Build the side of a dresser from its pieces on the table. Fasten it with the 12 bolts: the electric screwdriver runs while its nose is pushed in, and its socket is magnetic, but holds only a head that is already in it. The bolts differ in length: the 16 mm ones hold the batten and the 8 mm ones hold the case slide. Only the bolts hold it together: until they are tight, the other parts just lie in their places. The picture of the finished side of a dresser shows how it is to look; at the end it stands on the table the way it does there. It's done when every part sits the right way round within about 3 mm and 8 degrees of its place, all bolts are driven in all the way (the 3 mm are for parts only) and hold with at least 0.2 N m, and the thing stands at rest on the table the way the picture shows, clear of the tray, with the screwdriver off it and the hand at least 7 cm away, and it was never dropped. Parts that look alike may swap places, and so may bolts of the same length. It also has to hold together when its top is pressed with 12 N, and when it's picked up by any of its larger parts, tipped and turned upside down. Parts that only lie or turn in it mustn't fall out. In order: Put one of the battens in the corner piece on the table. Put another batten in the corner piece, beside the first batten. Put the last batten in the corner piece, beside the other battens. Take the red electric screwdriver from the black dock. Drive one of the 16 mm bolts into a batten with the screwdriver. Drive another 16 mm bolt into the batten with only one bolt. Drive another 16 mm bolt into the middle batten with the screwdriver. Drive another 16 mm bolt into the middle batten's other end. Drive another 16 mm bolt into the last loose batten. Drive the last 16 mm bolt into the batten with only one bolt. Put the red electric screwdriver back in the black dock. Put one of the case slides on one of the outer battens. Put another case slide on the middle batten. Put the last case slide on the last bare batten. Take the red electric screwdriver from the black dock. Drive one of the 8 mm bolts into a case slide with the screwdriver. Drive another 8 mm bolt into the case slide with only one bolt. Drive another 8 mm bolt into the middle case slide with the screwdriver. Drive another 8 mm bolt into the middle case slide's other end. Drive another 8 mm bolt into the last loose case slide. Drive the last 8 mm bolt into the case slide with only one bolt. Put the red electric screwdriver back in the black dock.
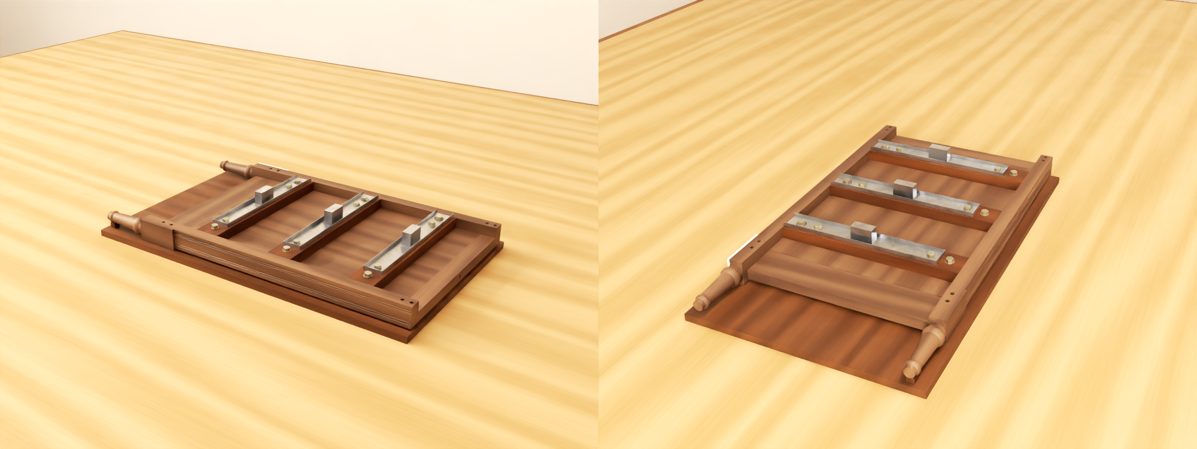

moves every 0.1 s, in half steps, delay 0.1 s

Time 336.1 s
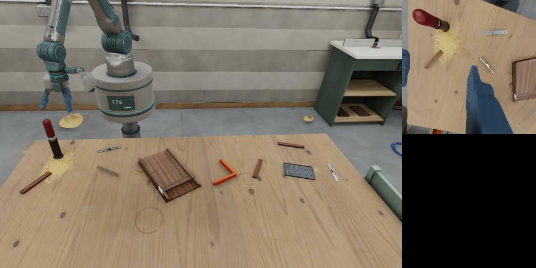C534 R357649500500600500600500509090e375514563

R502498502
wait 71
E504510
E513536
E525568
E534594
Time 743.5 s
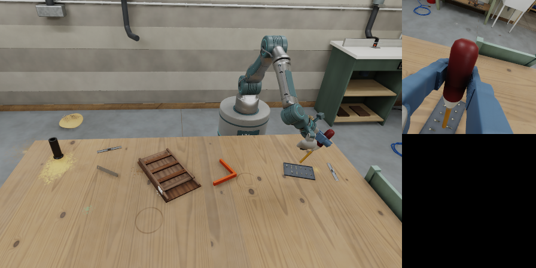C534 R648676492586552503503500400032e586593570

R428486488504498448500
R436502488502500454500
R446514494502502462500
R466522499501500476500
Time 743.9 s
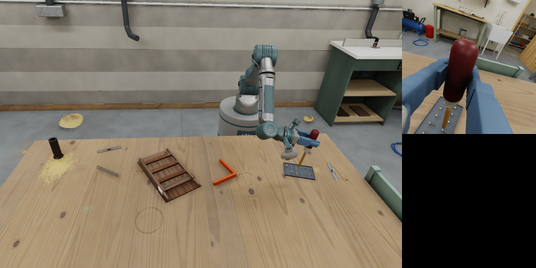C534 R635676489597524504504500400032e577600563

R484524499500500488500
R496514502
hold
hold
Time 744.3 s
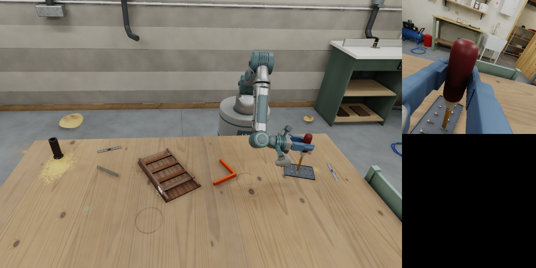C534 R632680489599515504504500400032e574606557

hold
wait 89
R502498502
R504506506500500498500
R504512510
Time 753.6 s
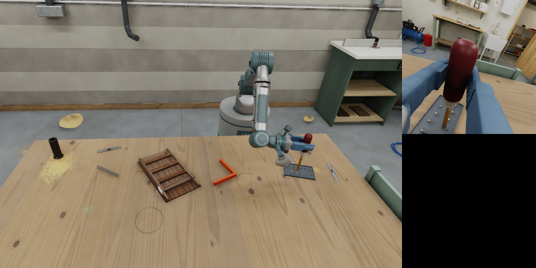C534 R632680489599516504504500400032e574607557

R504514508
R502508504
R502506502
hold
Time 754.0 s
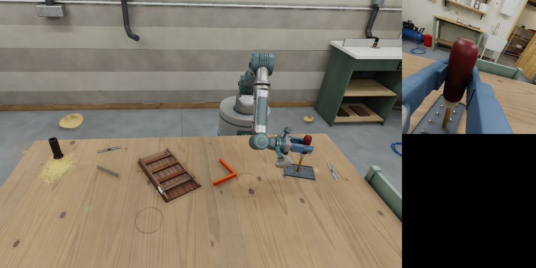C534 R633683490599515504504500400032e574608556

R502502502
R500502500500498500500
R498502492
R497502486500496500500
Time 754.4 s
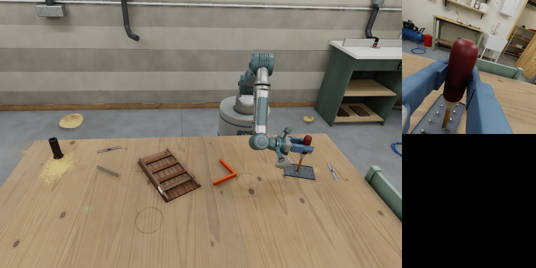C534 R633684490599515505504501400032e574609555

R497502482500498500500
R497500484
R498498492498502500500
hold
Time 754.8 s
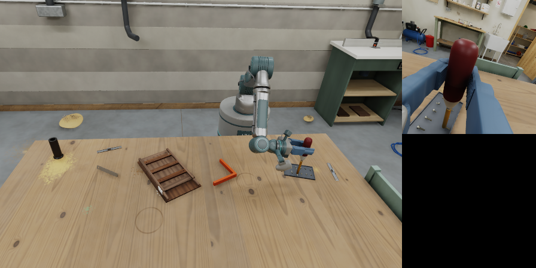C534 R632684486599515506506502400032e573612553

R502500504
R502498504
R502494504
R502490504
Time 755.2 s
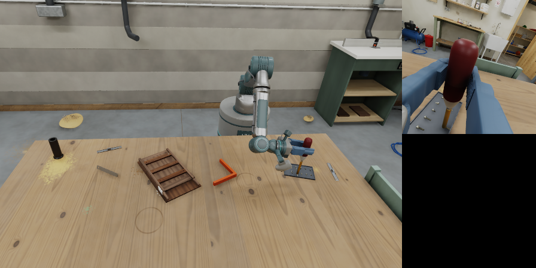C534 R632684486599515505505501400032e573611554

R502486502
R502480504
R504478506498500502500
R507478512494498506500
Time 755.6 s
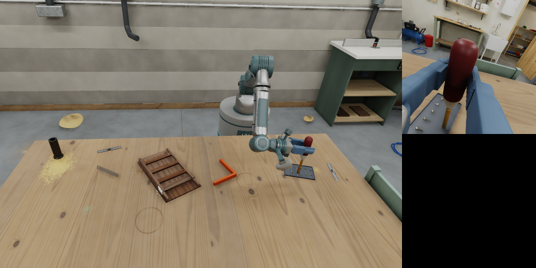C534 R632682486599515505505500400032e574610555

R517482523487496513500
R526486534479492519500
R534492549472488524500
R536500558467486528500
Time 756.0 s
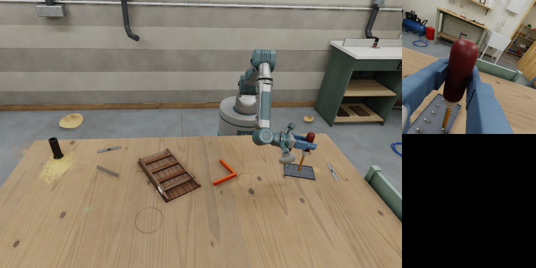C534 R635679490597523506508492401032e576603560

R536510564465482531500
R532518565463478531500
R525526564463476532500
R518532564462474530500
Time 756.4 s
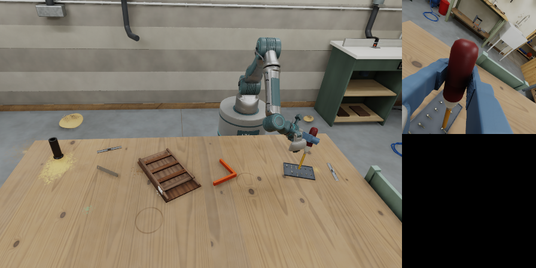C534 R643682503589545509524470408032e582592571

R511538563463472527500
R504542558465472527500
R494546555466470526500
R487550554465468524500
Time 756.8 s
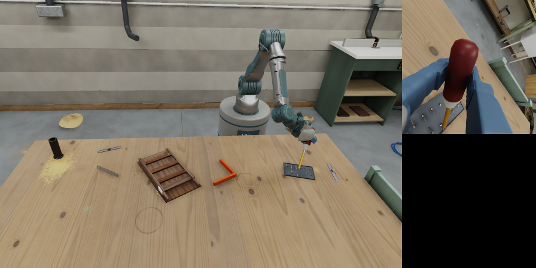C534 R646692517574567509551453428032e588584582

R481556549467468525500
R480554542470470523500
R481546533475476517500
R483536525483480512500
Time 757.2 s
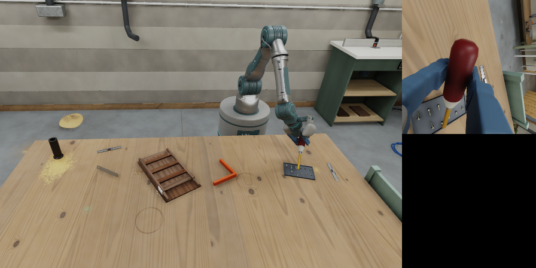C534 R642702525561579508571449451032e590583585

R487528515489488509500
R493522510495492506500
R496510507
R497500503499500501500
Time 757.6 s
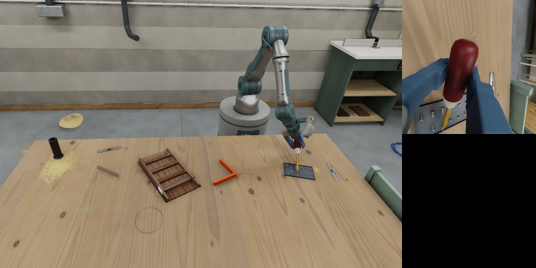C534 R640710529555583507579450464032e591583584

R499496501
hold
hold
hold
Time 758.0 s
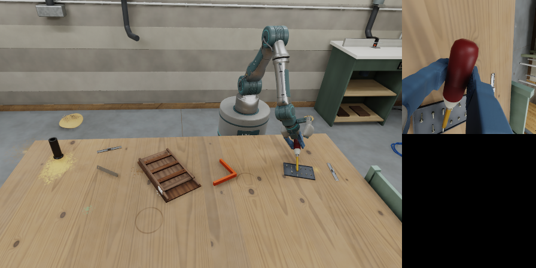C534 R640710529555583506579450464032e591583585

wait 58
R499496501499500499500
R500494500496504487500
R500492494495512470500
R500492492492516458500
R498494490490518456500
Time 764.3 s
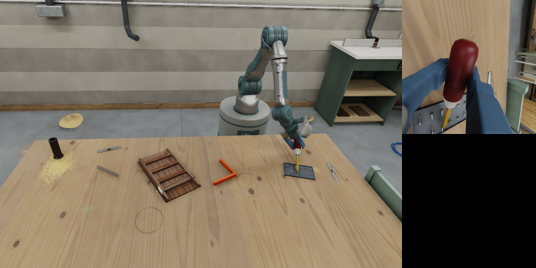C534 R640710528566575501570439462032e588585582

R497494493491514469500
R498496496495506485500
R500496500
hold
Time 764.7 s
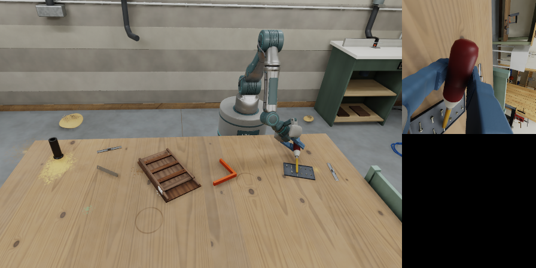C534 R640709527578561492554426460032e585587578

hold
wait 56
R499496497500502500500
hold
R499498497
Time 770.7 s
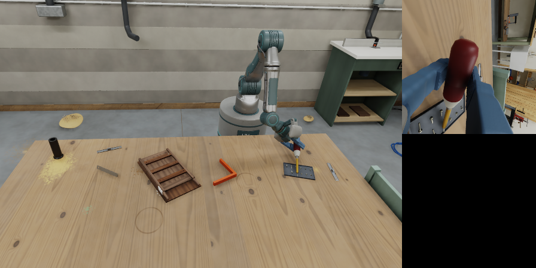C534 R640709526579561492554426460032e585587578

R499498497
R497496496
R497496496
hold
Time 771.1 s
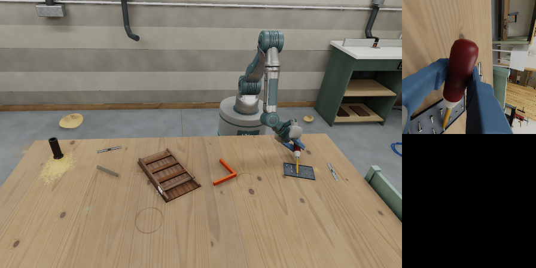C534 R640710526579561492554426460032e585587577

R498500499500498504500
R498502499501494514500
R497502501504492521500
R497502501503492523500
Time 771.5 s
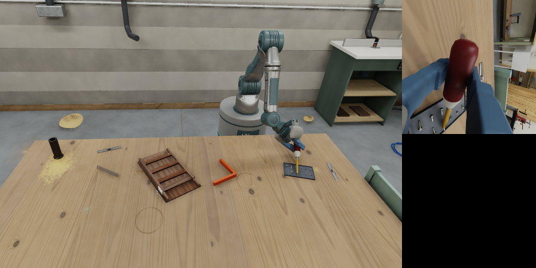C534 R640710526575566495559430460032e587586579

R498500499500498507500
R499494497496506485500
R498490496493510471500
R498490496493510470500
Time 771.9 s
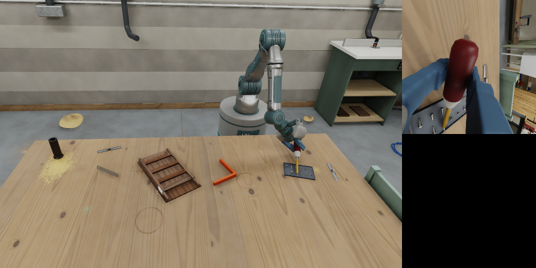C534 R640710526573568495561431460032e587586579

R499490497495510472500
R497490496496512473500
R498494499499506488500
R497502501503496512500
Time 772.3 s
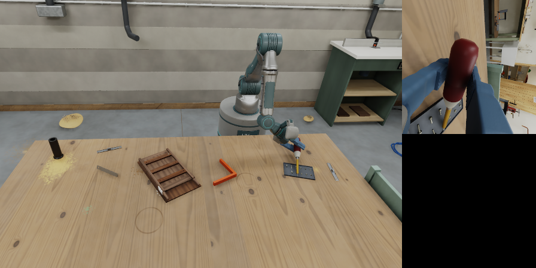C534 R640709525586549486541418460032e583590573

R500506504507490527500
R500506504506488529500
R499504502504492522500
hold
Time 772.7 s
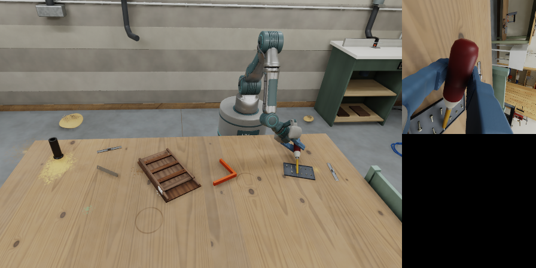C534 R640710525578562493555427460032e585587577

R499494502
R497492505
R499488509
R502486513
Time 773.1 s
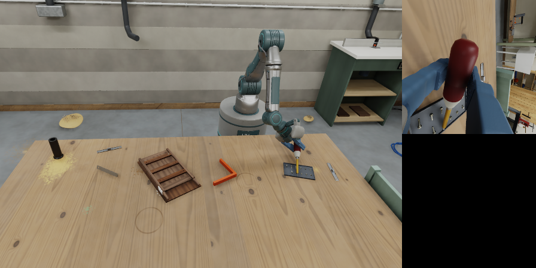C534 R640710526575566494559429460032e586586579

R503484511
R500484507
R499488506
R498492503
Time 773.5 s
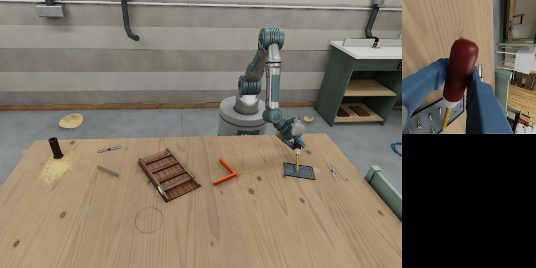C534 R640707527575566494559429460032e586585581

hold
hold
hold
hold
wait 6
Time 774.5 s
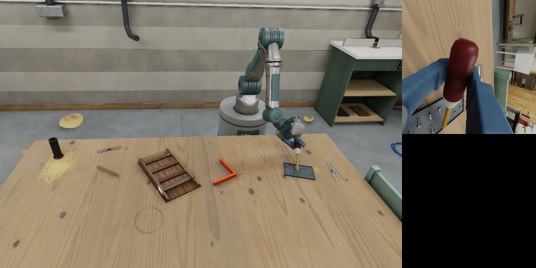C534 R640707527575566494559429460032e586584582

hold
hold
hold
hold
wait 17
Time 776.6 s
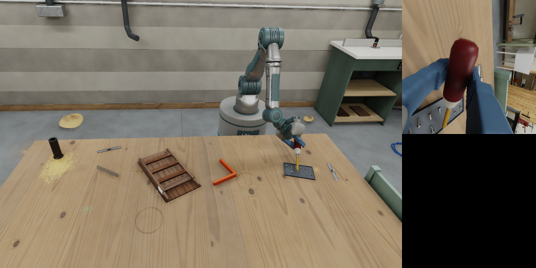C534 R640707527575566494559429460032e586584582

hold
hold
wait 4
R496482502
R490466501500502500500
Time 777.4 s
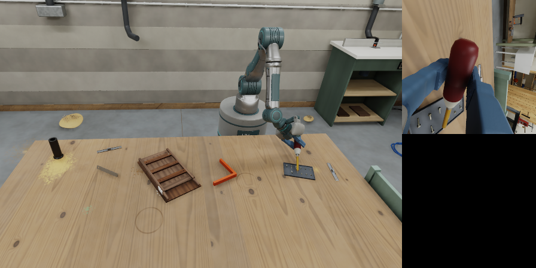C534 R640707527575566494559429460032e586584582

R483446494501512498500
R479434485505526496500
R469430474507538492500
R456434467508546488500
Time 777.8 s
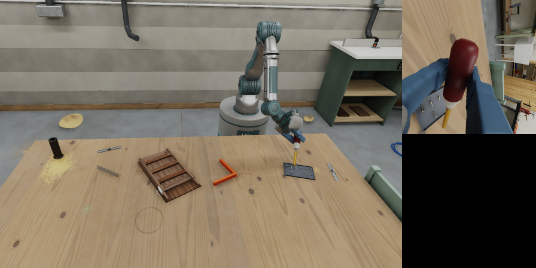C534 R637696525575564486551429451032e584579590

R444438463507548488500
R434442461508546488500
R425448460507544487500
R418452459506544487500
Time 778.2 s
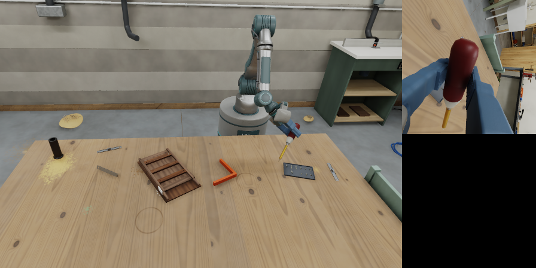C534 R624684517573559464525429434032e580574601

R412456460505542486500
R409458459506540488500
R403460459505540487500
R398460463504540487500
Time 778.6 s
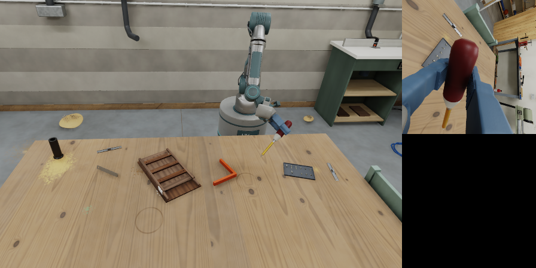C534 R606675508565554446496432427032e576572608

R395462464503538485500
R395468462501536485500
R396472465501534487500
R398474470502534486500
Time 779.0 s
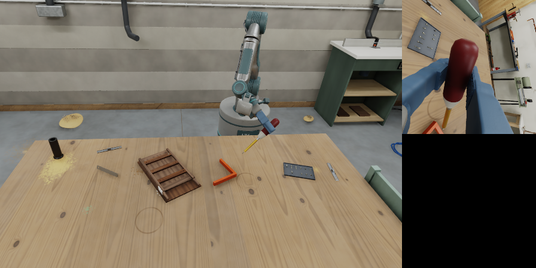C534 R581668499553548430466436431032e571572610

R398474471501532486500
R398476472500532486500
R396474473498532487500
R396474478499530486500
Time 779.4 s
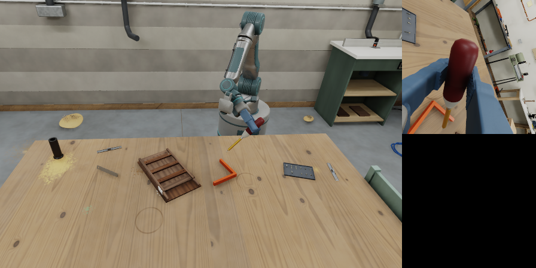C534 R559663493540543419444441441032e566573609

R392476478499530487500
R390482479499530487500
R389484483496530486500
R389486484497530485500
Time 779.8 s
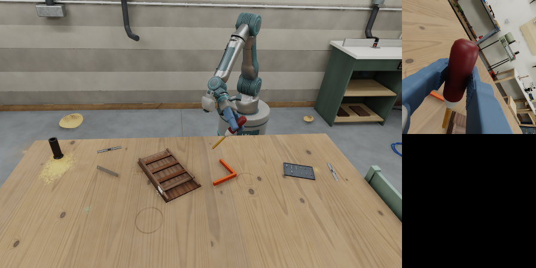C534 R539660489529539412429447453032e562574608

R389486489496528485500
R389486491497528486500
R388488491495528485500
R388488490494528486500
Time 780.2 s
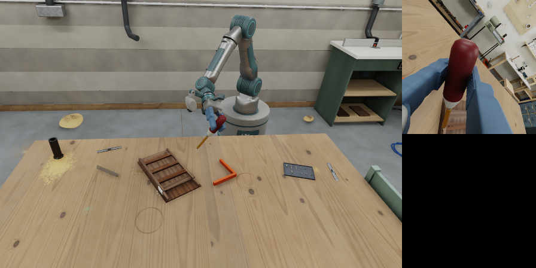C534 R512657486513533407415456472032e552578604

R389494495494528484500
R389496499495528485500
R389498505494530486500
R389498507494530484500
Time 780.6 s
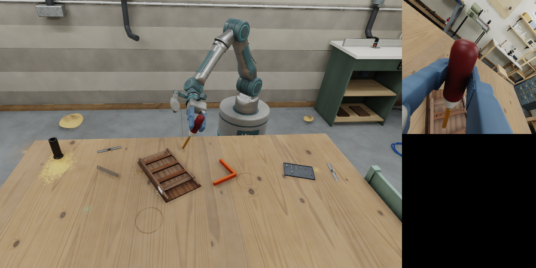C534 R488657485498529404407465492032e544582601

R388500509491528484500
R388504510490528485500
R389508512489528485500
R392510514490530484500
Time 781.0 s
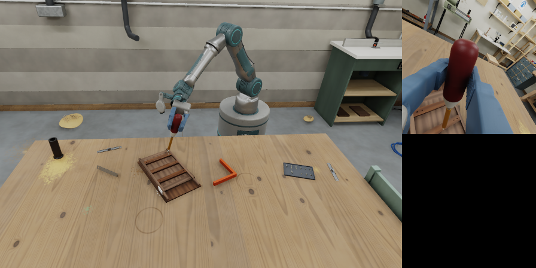C534 R467658487484524404404476510032e537585599

R393514519489530482500
R396520520486530483500
R399526524485530484500
R410532527485530483500
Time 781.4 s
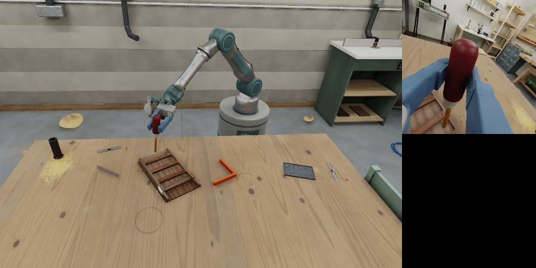C534 R442663491465518408406491534032e526594596

R431534527489524487500
R454536519493516492500
R474532510
R487528504497504499500
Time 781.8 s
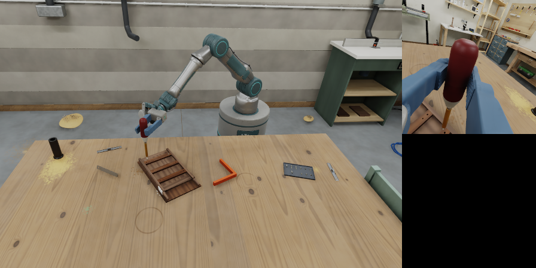C534 R430670495455516412411500546032e521599595

R495516503
R501504502
hold
hold
